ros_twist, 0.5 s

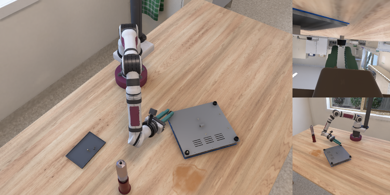R 309 -96 57, 0 94 -33, -100 0 0, 13. Camera 638 -694 986, -39 50 -77, 78 62 1

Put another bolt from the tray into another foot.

twist: {linear: {x: 0.000, y: 0.000, z: 0.000}, angular: {x: 0.00, y: 0.00, z: 0.00}}
gripper: {position: 0.029}
